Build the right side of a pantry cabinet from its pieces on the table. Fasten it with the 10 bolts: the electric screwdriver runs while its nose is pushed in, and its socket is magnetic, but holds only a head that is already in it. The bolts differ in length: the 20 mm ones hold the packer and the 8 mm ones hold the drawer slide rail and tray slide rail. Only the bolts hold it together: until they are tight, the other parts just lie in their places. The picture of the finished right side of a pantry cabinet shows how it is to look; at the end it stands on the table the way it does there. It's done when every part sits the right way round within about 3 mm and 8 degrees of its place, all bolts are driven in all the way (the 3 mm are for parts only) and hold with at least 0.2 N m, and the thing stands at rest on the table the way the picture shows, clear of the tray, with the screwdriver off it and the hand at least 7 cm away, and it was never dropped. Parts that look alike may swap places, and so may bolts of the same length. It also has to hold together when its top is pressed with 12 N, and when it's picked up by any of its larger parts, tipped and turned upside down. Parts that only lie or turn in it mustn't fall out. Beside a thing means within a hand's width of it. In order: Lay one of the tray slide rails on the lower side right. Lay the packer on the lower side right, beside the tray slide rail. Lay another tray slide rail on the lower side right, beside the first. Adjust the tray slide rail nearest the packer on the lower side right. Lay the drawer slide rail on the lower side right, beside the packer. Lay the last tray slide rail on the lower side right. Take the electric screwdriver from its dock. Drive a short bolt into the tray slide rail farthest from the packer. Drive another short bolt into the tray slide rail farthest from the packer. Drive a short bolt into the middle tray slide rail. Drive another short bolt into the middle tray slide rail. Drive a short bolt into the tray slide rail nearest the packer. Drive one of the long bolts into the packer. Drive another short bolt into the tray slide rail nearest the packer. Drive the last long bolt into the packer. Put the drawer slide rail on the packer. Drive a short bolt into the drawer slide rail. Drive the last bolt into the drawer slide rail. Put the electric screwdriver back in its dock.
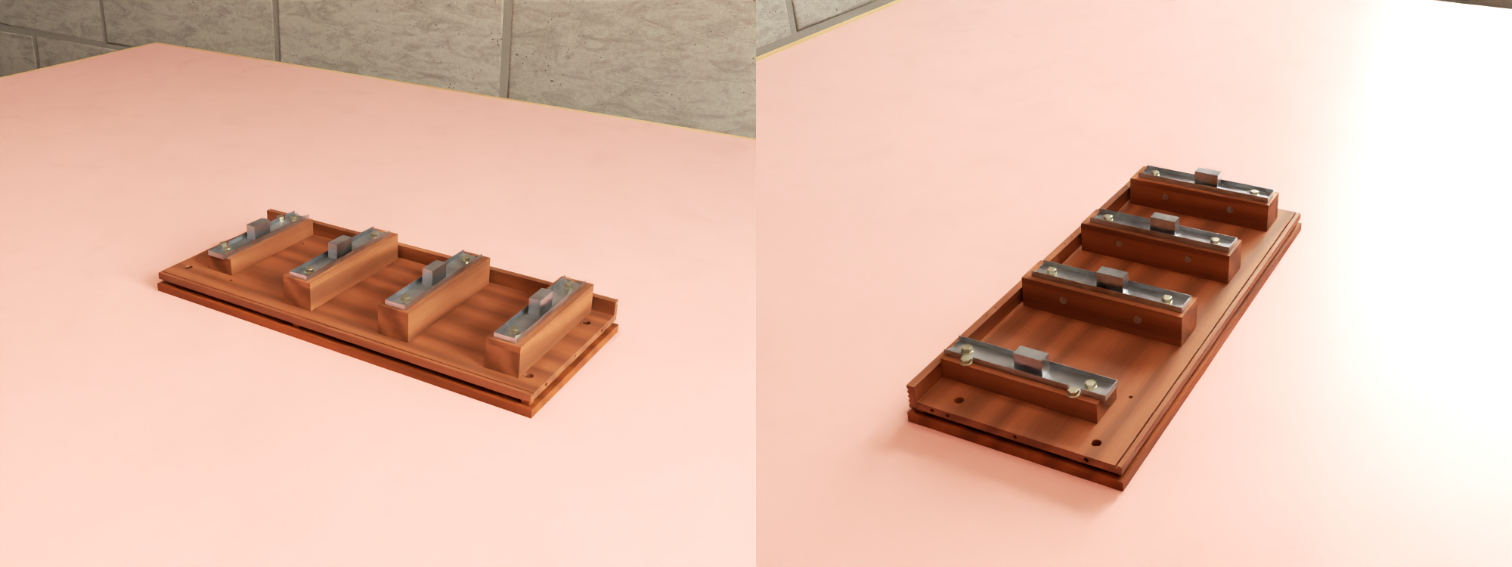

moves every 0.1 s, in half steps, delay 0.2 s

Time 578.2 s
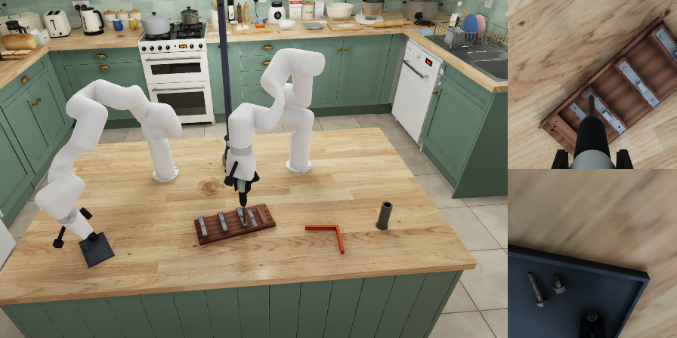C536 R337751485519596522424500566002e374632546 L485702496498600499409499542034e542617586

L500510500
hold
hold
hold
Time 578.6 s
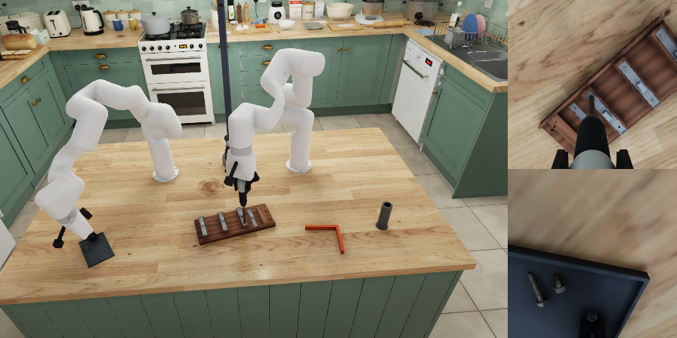C536 R337751485519596522424500566002e374632546 L485702496498600499409499543034e541617586

hold
hold
L500510502
hold
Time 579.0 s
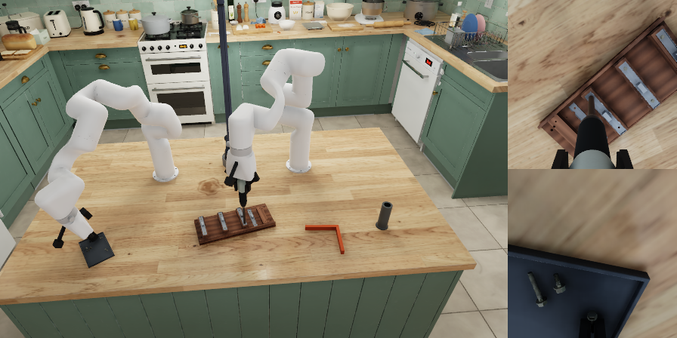C536 R337751485519596522424500566002e374632546 L485702495498600499409499542034e541617586

hold
hold
hold
hold
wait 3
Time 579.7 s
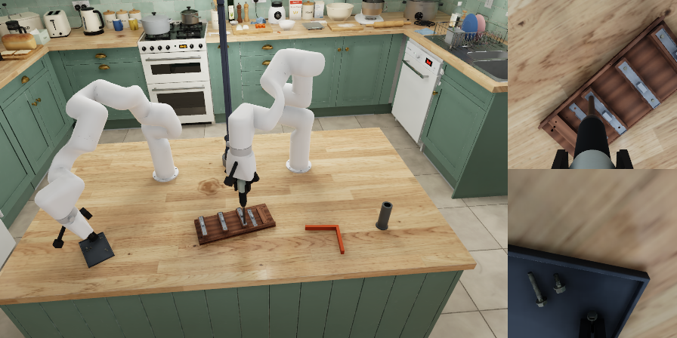C536 R337751485519596522424500566002e374632546 L485702496498600499409499542034e541617586

hold
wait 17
R498494500
R498478500
R500460500498498498500
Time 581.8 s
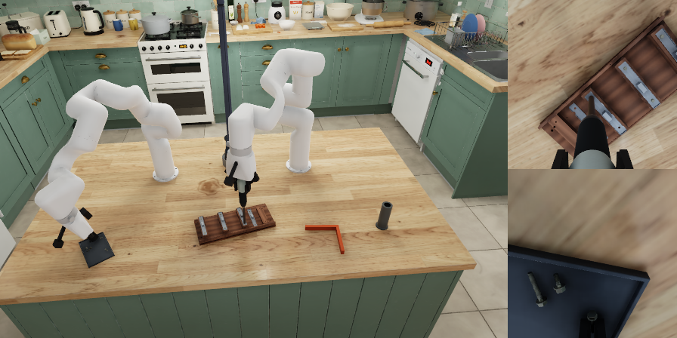C536 R337751485519596522424500566002e374632546 L485702496498600499409499543034e541617586

R506450501499494496500
R512450503497486492500
R517452506494476485500
R523456509491468479500
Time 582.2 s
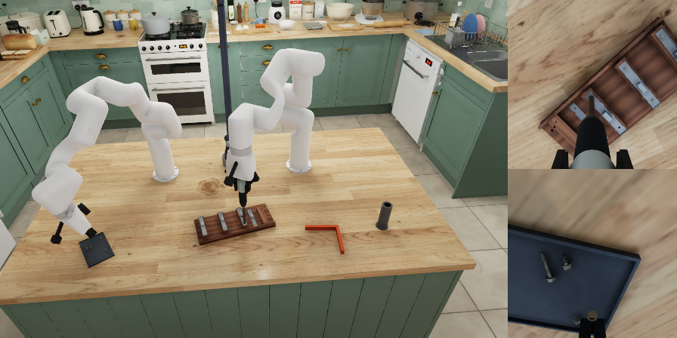C536 R337743486520596522423502563002e375628550 L485702496498600499409499543034e541617586

R533462510485458472500
R543470509482452469500
R547474514478450469500
R551480512476450469500
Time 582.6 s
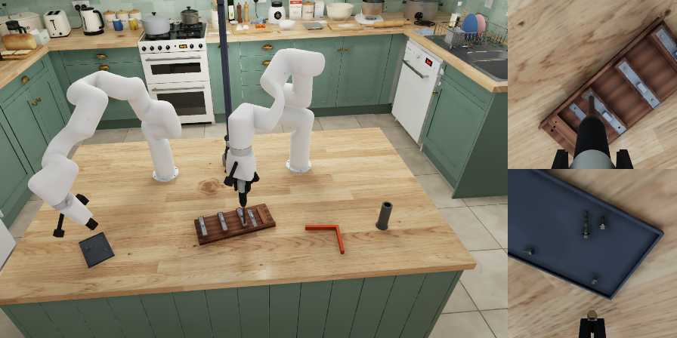C536 R343735487529593520411519541002e374625556 L485702496498600499409499543034e541617586

R553488513474450469500
R553494513474450468500
R553496513472452468500
R553498511469454470500
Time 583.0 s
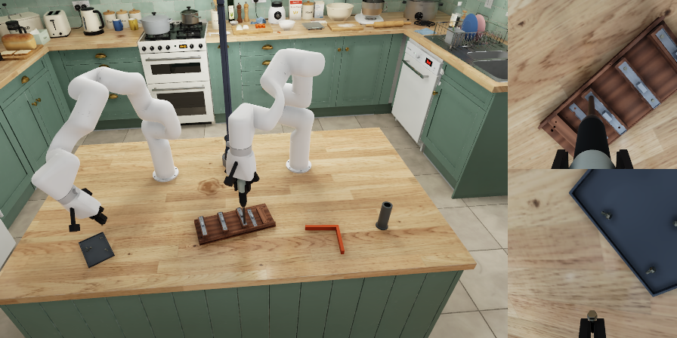C536 R352731489541590517409540508002e374623560 L485702496498600499409499543034e541617586

R553498511467454472500
R553500513465456471500
R553500513463456471500
R551498510461458471500
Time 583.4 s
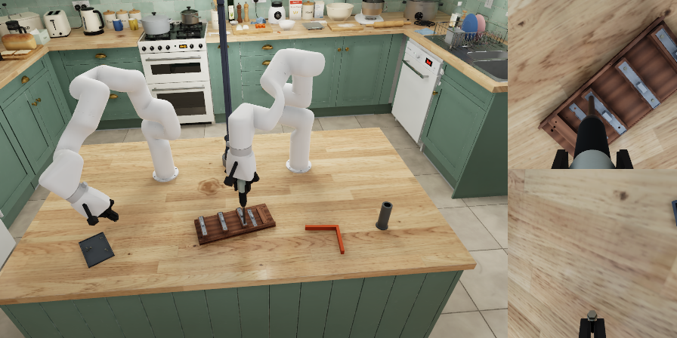C536 R363730492553583514423555467002e374622562 L485702496498600498409499543034e541617586

R551498510459458471500
R553498513459460473500
R549498512459462475500
R551498512455462474500
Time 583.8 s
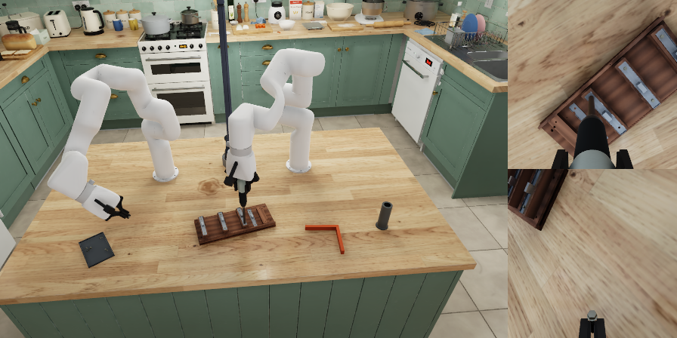C536 R375730495567573511454553429002e374621564 L485702496498600498409499543034e541617586

R553502513455464474500
R553502513455466474500
R553502513455470476500
R553504513458474479500
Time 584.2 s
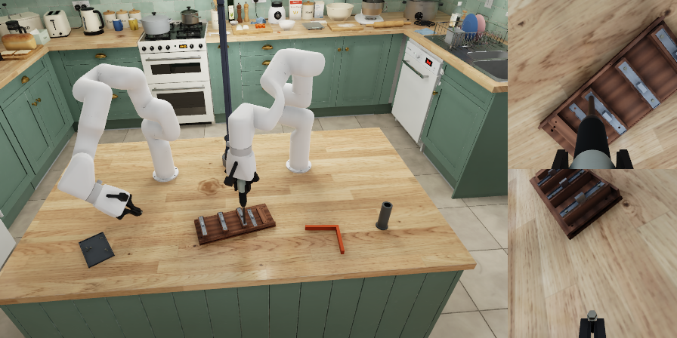C536 R386730497576564509484532407002e374621565 L485702496498600498409499543034e541617586

R547508512468480484500
R539514509477486489500
R532522506487492492500
R524524503
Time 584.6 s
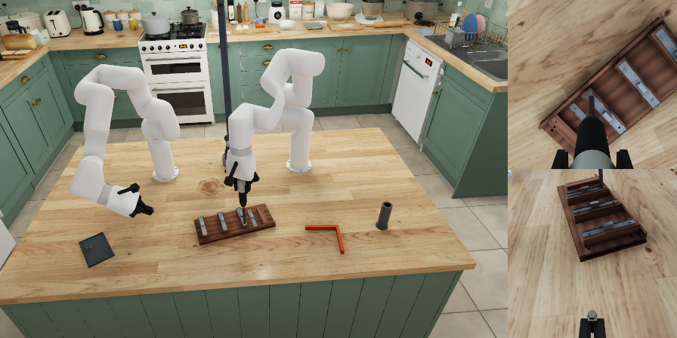C536 R396731500583555507504506400002e374621564 L485702496498600498409499543034e541617586

R524518501498500500500
R526510501
hold
R502502500
